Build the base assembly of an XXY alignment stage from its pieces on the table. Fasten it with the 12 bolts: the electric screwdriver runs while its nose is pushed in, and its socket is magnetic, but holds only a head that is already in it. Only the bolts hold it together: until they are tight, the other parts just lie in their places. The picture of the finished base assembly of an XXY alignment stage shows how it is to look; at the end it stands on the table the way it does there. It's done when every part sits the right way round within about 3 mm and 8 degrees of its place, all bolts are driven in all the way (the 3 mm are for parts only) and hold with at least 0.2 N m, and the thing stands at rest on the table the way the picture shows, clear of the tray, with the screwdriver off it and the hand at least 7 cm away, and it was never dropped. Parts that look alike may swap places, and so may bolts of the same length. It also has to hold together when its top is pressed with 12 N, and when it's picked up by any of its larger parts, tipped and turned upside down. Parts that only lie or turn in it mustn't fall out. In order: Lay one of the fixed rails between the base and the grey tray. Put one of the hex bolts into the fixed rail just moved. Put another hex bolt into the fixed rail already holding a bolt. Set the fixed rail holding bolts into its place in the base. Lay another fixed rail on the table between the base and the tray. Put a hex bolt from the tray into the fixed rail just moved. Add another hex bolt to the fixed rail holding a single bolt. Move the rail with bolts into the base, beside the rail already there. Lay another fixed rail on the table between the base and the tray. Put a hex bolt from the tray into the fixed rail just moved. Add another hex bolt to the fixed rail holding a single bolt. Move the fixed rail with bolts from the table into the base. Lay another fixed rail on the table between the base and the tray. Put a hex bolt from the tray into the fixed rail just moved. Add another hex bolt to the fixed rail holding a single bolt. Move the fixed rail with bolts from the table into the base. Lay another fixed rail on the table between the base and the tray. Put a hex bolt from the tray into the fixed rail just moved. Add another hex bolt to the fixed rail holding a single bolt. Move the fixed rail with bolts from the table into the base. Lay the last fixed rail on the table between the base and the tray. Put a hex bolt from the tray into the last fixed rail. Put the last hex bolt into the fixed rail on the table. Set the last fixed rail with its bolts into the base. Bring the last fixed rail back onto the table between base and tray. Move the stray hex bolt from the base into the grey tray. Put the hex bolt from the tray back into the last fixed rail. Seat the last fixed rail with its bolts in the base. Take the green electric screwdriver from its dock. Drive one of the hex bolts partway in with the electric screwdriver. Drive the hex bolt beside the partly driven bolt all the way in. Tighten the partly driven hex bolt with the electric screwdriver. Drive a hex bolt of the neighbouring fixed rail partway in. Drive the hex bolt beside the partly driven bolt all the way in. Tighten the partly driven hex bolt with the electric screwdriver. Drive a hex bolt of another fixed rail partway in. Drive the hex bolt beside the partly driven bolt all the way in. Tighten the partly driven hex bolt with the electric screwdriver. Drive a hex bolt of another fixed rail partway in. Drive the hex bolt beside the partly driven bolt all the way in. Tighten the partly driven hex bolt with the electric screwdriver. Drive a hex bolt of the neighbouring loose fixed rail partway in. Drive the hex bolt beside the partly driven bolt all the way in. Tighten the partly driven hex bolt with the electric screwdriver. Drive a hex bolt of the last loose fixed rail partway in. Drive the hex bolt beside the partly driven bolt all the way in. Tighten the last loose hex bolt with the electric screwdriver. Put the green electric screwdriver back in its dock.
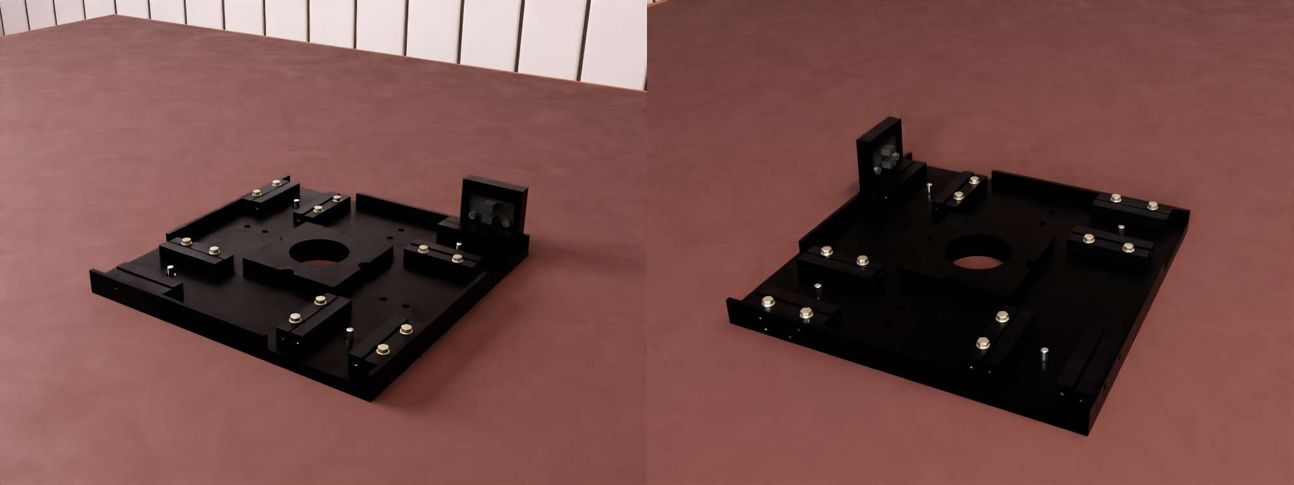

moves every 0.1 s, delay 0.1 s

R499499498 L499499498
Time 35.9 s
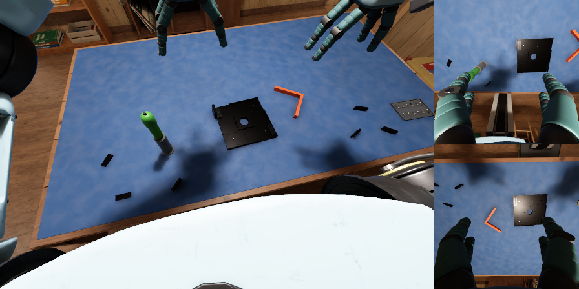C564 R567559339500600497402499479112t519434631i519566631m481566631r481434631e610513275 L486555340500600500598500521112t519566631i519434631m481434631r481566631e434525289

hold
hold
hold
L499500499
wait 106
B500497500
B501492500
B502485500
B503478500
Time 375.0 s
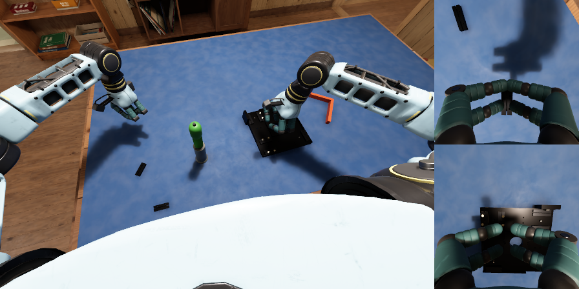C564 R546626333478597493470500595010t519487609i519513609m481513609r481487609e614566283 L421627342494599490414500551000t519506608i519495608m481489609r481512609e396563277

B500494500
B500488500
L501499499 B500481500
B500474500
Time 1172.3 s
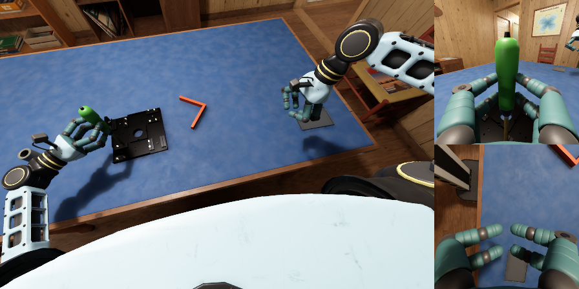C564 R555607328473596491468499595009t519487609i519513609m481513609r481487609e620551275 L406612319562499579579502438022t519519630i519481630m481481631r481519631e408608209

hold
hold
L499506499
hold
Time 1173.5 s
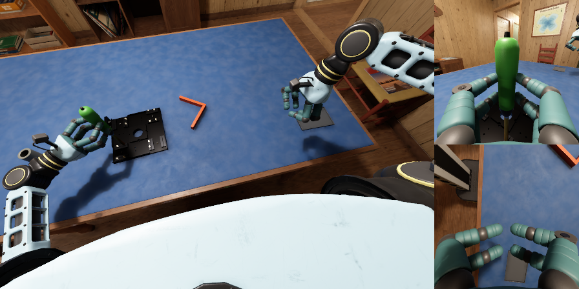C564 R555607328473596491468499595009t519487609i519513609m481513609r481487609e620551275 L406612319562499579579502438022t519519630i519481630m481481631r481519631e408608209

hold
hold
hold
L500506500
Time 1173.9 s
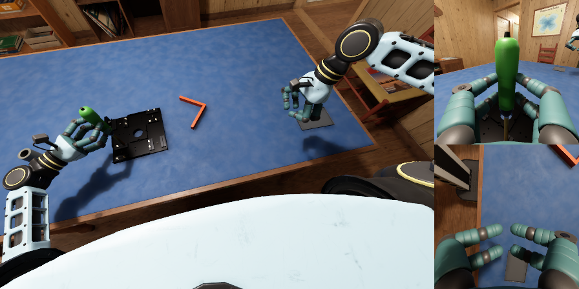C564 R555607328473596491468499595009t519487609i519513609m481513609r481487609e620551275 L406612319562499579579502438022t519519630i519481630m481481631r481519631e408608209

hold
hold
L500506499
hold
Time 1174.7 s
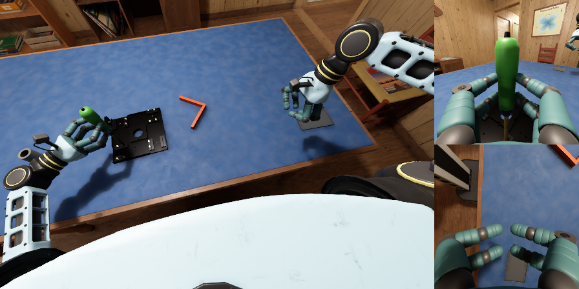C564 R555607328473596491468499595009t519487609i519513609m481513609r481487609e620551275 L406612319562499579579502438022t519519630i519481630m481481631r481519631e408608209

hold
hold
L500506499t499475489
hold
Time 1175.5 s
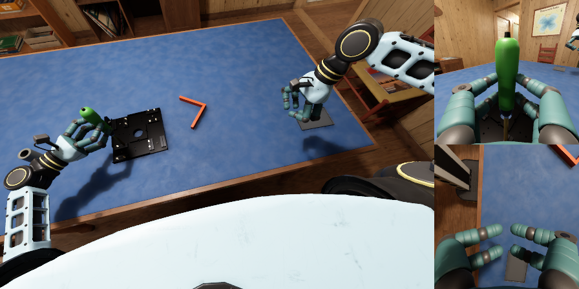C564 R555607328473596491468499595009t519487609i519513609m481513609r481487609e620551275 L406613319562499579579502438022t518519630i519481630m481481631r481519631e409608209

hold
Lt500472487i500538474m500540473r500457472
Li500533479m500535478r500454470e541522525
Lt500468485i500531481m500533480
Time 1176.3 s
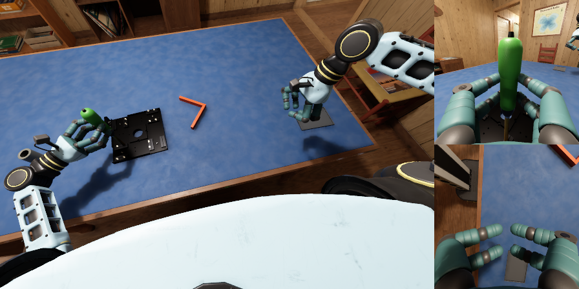C564 R555607328473596491468499595009t519487609i519513609m481513609r481487609e620551275 L406613319562500579579502438022t518523631i519484629m481484629r481522632e418613215

hold
Li500535478
hold
hold
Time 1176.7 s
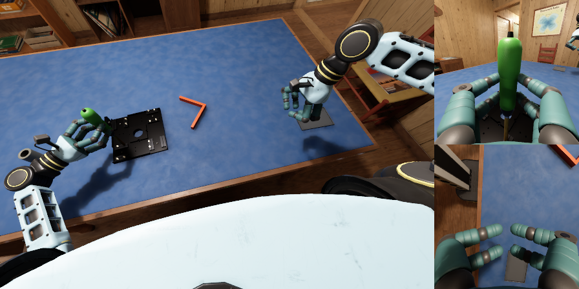C564 R555607328473596491468499595009t519487609i519513609m481513609r481487609e620551275 L406613319562499579579502438022t518522631i519484629m481483629r481521632e419614216

hold
L499506499
hold
hold
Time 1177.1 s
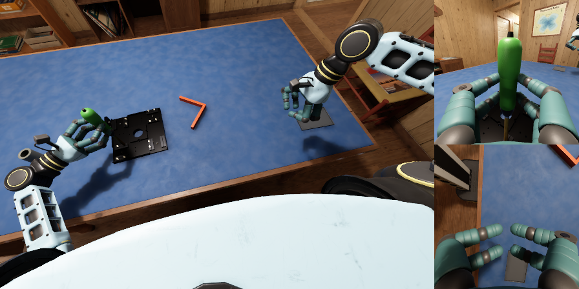C564 R555607328473596491468499595009t519487609i519513609m481513609r481487609e620551275 L406613319562499579579502438022t518522631i519484629m481483629r481521632e419614216

L499505500
hold
hold
L500506499i500535478r500455469
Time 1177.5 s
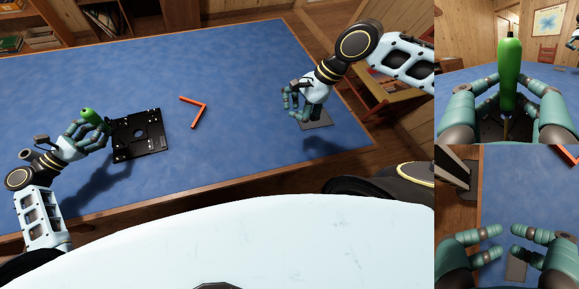C564 R555607328473596491468499595009t519487609i519513609m481513609r481487609e620551275 L406613319562499579579501438022t518522631i519484629m481483629r481522632e419613216

L500506499
hold
hold
hold
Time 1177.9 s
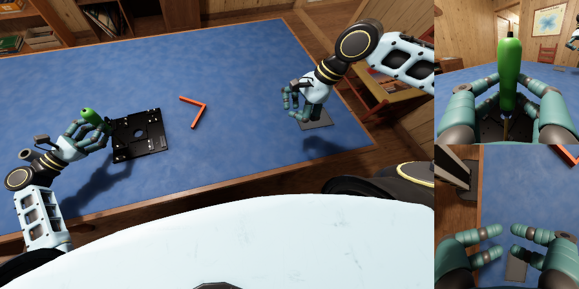C564 R555607328473596491468499595009t519487609i519513609m481513609r481487609e620551275 L406613319562499579579502438022t518522631i519484629m481483629r481521632e419614216

hold
hold
Li500535479m500537478
hold
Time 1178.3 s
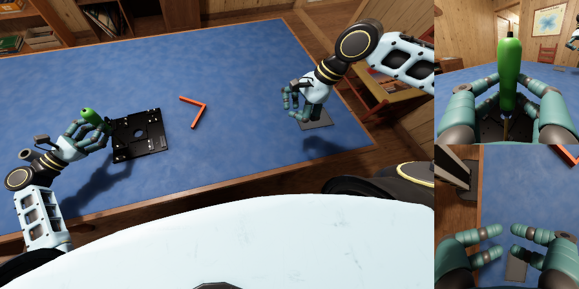C564 R555607328473596491468499595009t519487609i519513609m481513609r481487609e620551275 L406613319562499579579502438022t518522631i519484629m481483629r481521632e419614216

hold
Li500536478
L499505500m500538477
hold
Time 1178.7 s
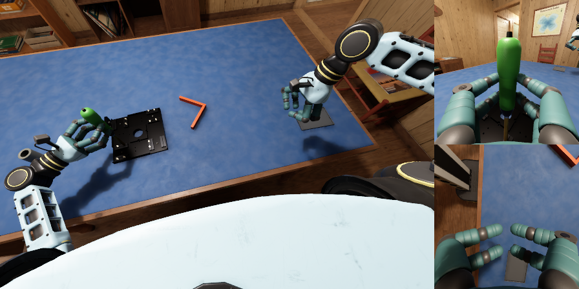C564 R555607328473596491468499595009t519487609i519513609m481513609r481487609e620551275 L406613319562499579579501438022t518521631i519483630m481482630r481521631e419614216

hold
hold
L500506499
hold
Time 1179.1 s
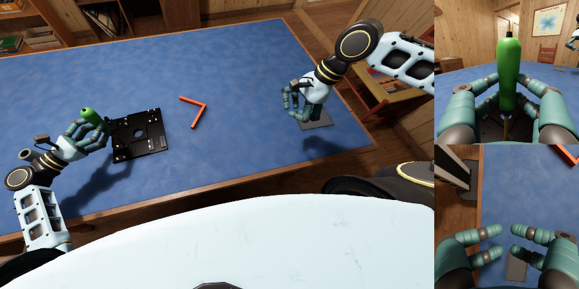C564 R555607328473596491468499595009t519487609i519513609m481513609r481487609e620551275 L406613319562499579579501438022t518521631i519483630m481482630r481521631e419613216

hold
hold
hold
Lr500456469
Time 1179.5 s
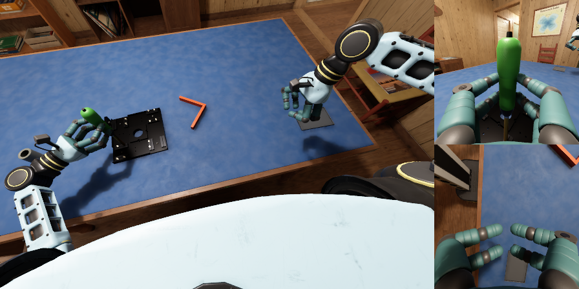C564 R555607328473596491468499595009t519487609i519513609m481513609r481487609e620551275 L406613319562499579579501438022t518521631i519483630m481482630r481521631e419614216

hold
hold
hold
L499505499t500470485
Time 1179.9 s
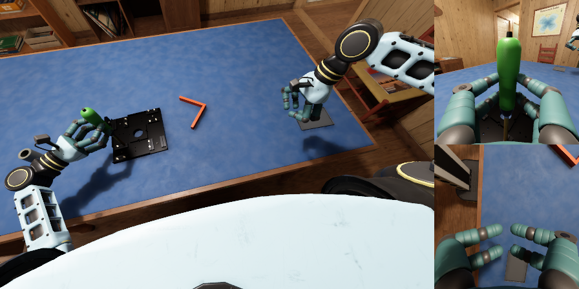C564 R555607328473596491468499595009t519487609i519513609m481513609r481487609e620551275 L406613319562499579579501438022t518521631i519483630m481482630r481521631e419614216

hold
hold
hold
hold
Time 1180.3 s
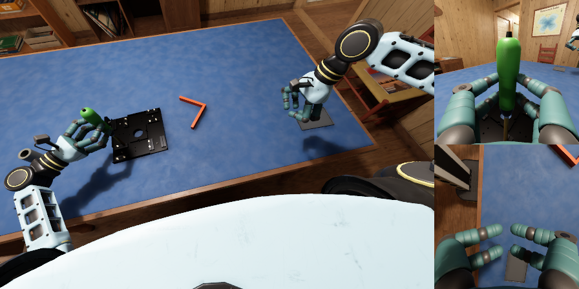C564 R555607328473596491468499595009t519487609i519513609m481513609r481487609e620551275 L406613319562499579579501438022t518521630i519482630m481482630r481520631e419614216

hold
hold
L499506500
hold
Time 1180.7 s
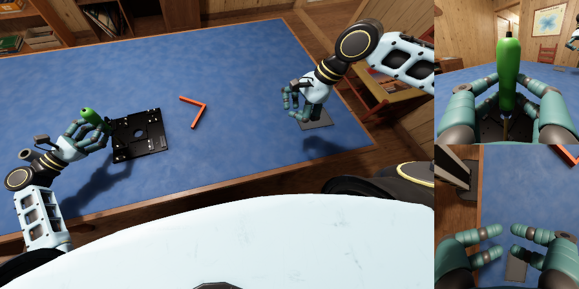C564 R555607328473596491468499595009t519487609i519513609m481513609r481487609e620551275 L406613319562499579579501438022t518521630i519482630m481482630r481520631e419614216

hold
hold
hold
hold
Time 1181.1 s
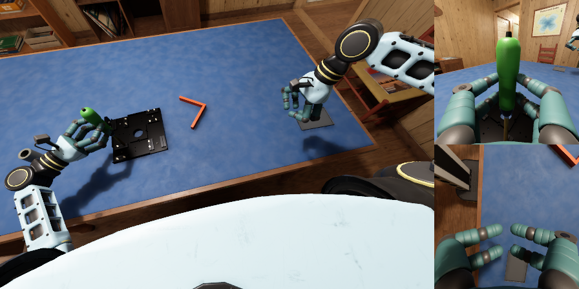C564 R555607328473596491468499595009t519487609i519513609m481513609r481487609e620551275 L406613319562499579579501438022t519521630i519482630m481482630r481520631e419614216

hold
hold
hold
L499505499
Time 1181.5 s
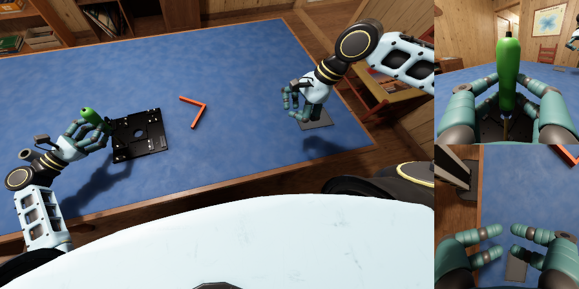C564 R555607328473596491468499595009t519487609i519513609m481513609r481487609e620551275 L406613319562499579579501438022t519521630i519482630m481482630r481520631e419614216

Lm500538478
L499506499r500456469
hold
Lt500471486m500539477
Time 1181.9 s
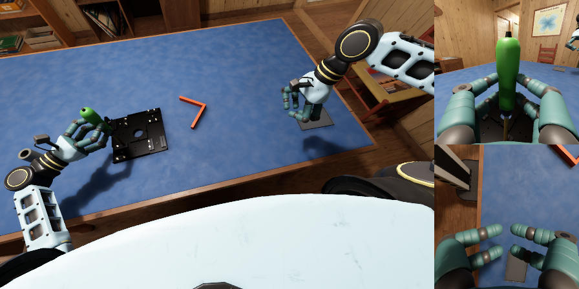C564 R555607328473596491468499595009t519487609i519513609m481513609r481487609e620551275 L406613319562499579579501438022t519520630i519482630m481482630r481520631e419613216

L500505499
hold
hold
hold
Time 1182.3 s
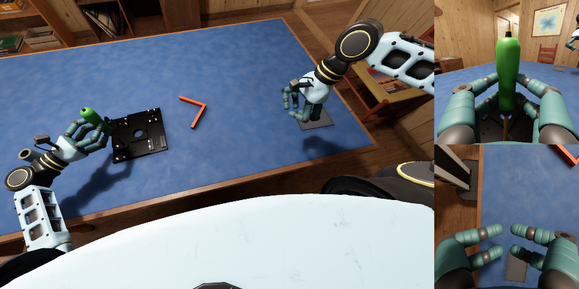C564 R555607328473596491468499595009t519487609i519513609m481513609r481487609e620551275 L406613319562499579579501438023t519520630i519482630m481481630r481520631e419614216

hold
hold
hold
Le507504505
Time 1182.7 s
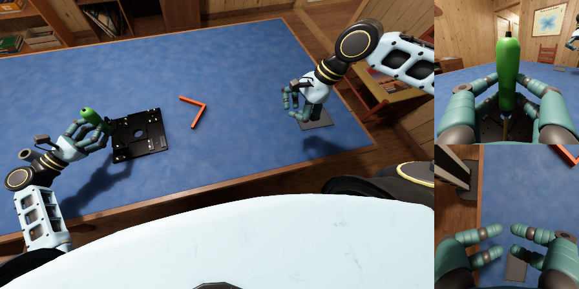C564 R555607328473596491468499595009t519487609i519513609m481513609r481487609e620551275 L407613319562499579579501438023t519520630i519482630m481481630r481520631e419614216

hold
L499505500
hold
hold
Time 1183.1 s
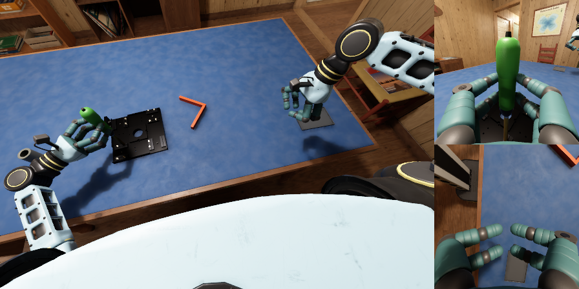C564 R555606328473596491468499595009t519487609i519513609m481513609r481487609e620551275 L406613319562499579579501438023t519520630i519482630m481481630r481520631e420614217

hold
hold
hold
hold
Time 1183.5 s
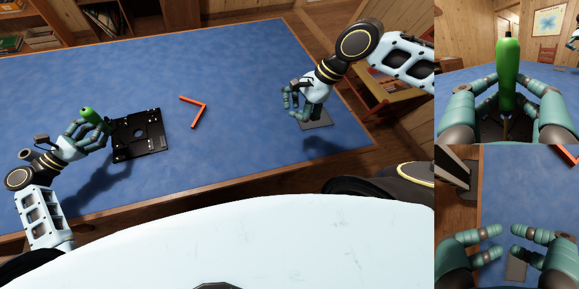C564 R555606328473596491468499595009t519487609i519513609m481513609r481487609e620551275 L406613319562499579579501438023t519520630i519482630m481481630r481520631e420614217

hold
hold
Lr500456468
hold
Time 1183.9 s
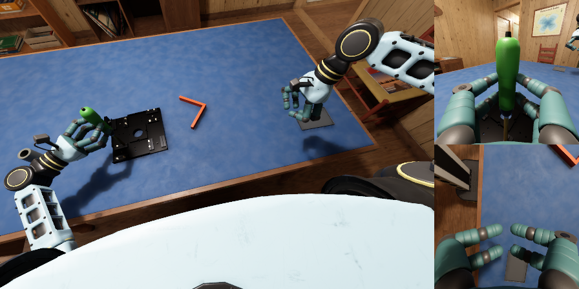C564 R555606328473596491468499595009t519487609i519513609m481513609r481487609e620551275 L406613319562499579579501438023t519520630i519482630m481481630r481520631e420614217

hold
hold
hold
hold
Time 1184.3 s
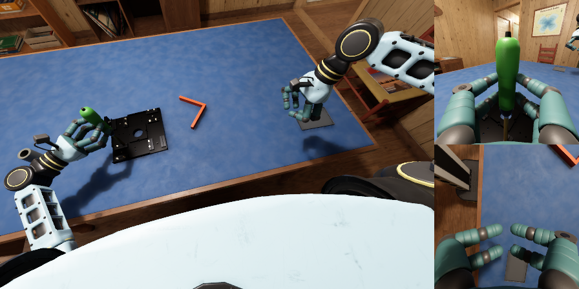C564 R555606328473596491468499595009t519487609i519513609m481513609r481487609e620551275 L406613319562499579579501438023t519520630i519482630m481481630r481520631e420614217

hold
hold
hold
hold
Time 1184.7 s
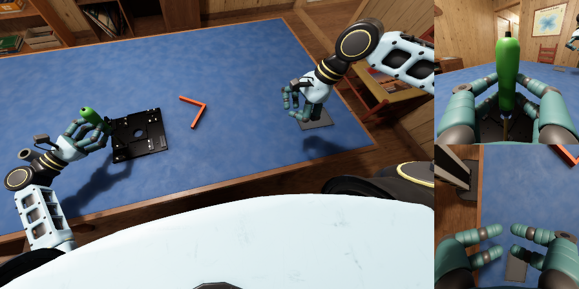C564 R555606328473596491468499595009t519487609i519513609m481513609r481487609e620551275 L406613319562499579579501438023t519520630i519482630m481481630r481520631e420614217

hold
hold
hold
hold
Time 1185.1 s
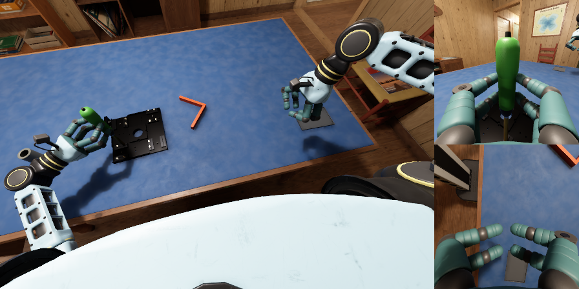C564 R555606328473596491468499595009t519487609i519513609m481513609r481487609e620551275 L406613319562499579579501438023t519520630i519482630m481481631r481520631e420614217

hold
hold
hold
hold
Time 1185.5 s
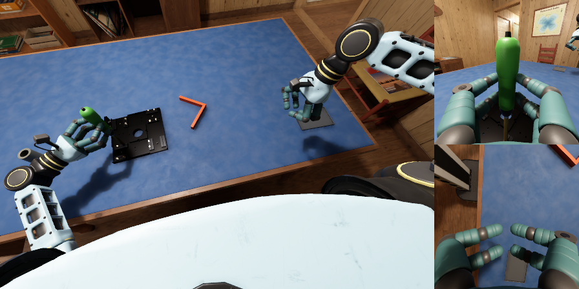C564 R555606328473596491468499595009t519487609i519513609m481513609r481487609e620551275 L406613319562499579579501438023t519520630i519482630m481481631r481520631e420614217

hold
hold
hold
hold
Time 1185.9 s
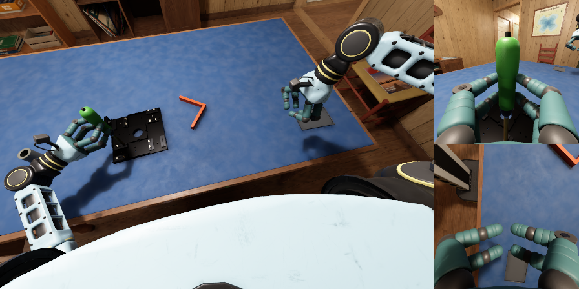C564 R555606328473596491468499595009t519487609i519513609m481513609r481487609e620551275 L406613319562499579579501438023t519520630i519482630m481481631r481520631e420614217

hold
hold
hold
hold
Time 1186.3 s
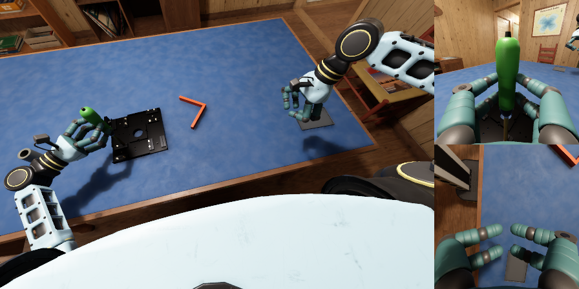C564 R555606328473596491468499595009t519487609i519513609m481513609r481487609e620551275 L406613319562499579579501438023t519520630i519482630m481481631r481520631e420614217

hold
hold
hold
hold
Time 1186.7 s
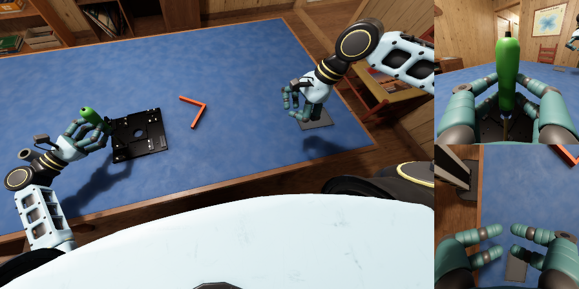C564 R555606328473596491468499595009t519487609i519513609m481513609r481487609e620551275 L406613319562499579579501438023t519520630i519482630m481481631r481520631e420614217

hold
hold
hold
hold
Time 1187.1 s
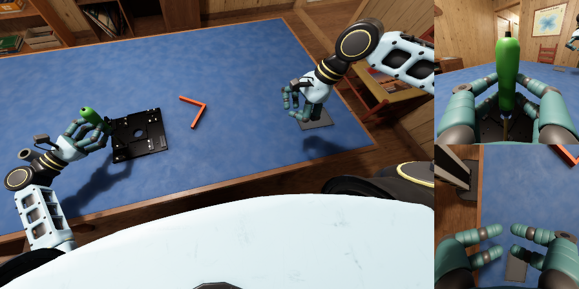C564 R555606328473596491468499595009t519487609i519513609m481513609r481487609e620551275 L406613319562499579579501438023t519520630i519481630m481481631r481520631e420614217

hold
hold
hold
hold
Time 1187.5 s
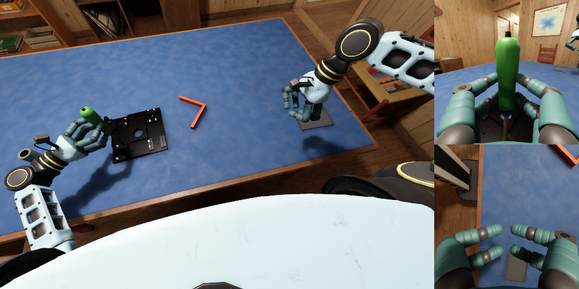C564 R555606328473596491468499595009t519487609i519513609m481513609r481487609e620551275 L406613319562499579579501438023t519520630i519481630m481481631r481520631e420614217

hold
hold
hold
hold
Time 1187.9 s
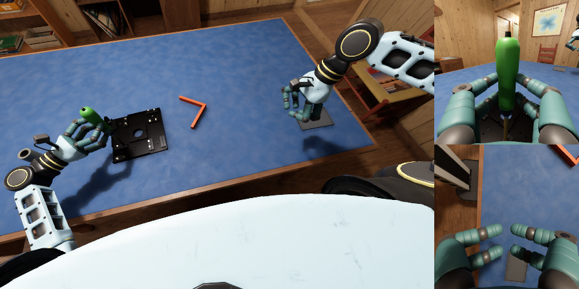C564 R555606328473596491468499595009t519487609i519513609m481513609r481487609e620551275 L406613319562499579579501438023t519520630i519481630m481481631r481520631e420614217

hold
hold
hold
hold
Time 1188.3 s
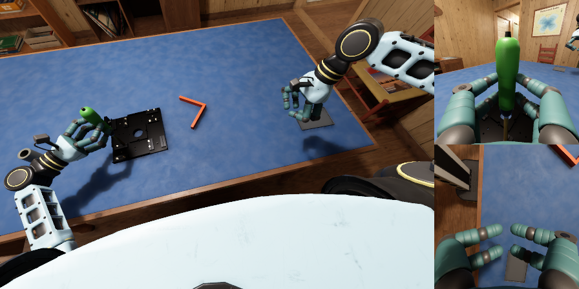C564 R555606328473596491468499595009t519487609i519513609m481513609r481487609e620551275 L406613319562499579579501438023t519520630i519481630m481481631r481520631e420614217

hold
hold
hold
hold
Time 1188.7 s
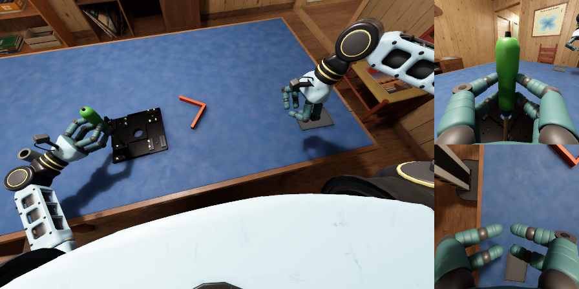C564 R555606328473596491468499595009t519487609i519513609m481513609r481487609e620551275 L406613319562499579579501438023t519520630i519481630m481481631r481520631e420614217

hold
hold
hold
hold
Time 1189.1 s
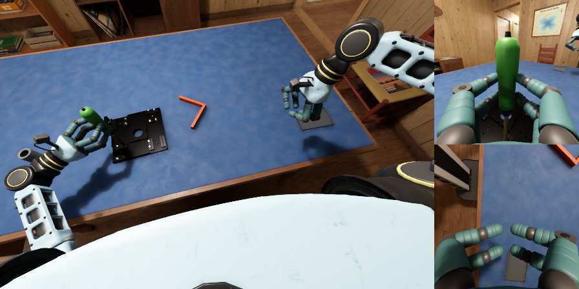C564 R555606328473596491468499595009t519487609i519513609m481513609r481487609e620551275 L406613319562499579579501438023t519520630i519481630m481481631r481520631e420614217

hold
hold
hold
hold
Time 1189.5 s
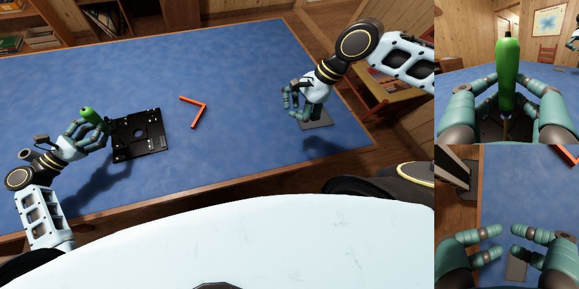C564 R555606328473596491468499595009t519487609i519513609m481513609r481487609e620551275 L406613319562499579579501438023t519520630i519481630m481481631r481520631e420614217

hold
hold
hold
hold
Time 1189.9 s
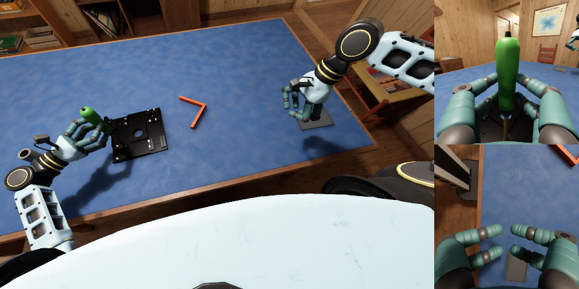C564 R555606328473596491468499595009t519487609i519513609m481513609r481487609e620551275 L406613319562499579579501438023t519520630i519481630m481481631r481520631e420614217

hold
hold
hold
hold
